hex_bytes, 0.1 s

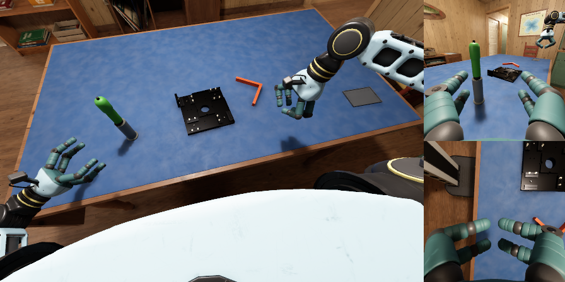R 225 417 312, -25 97 -8, -33 0 95, 9, tips 19 -13 109, 19 13 109, -19 13 109, -19 -13 109. L -368 446 176, 62 0 79, 79 0 -62, 87, tips 19 52 131, 19 -52 131, -19 -53 131, -19 52 132. Base. Camera 1369, 0 90 44, 100 0 0

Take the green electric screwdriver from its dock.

800800800800800800EB28008008008008008008008008008008008007F277A87F8008008005CD8007A780080088580080087D800800785800800800800
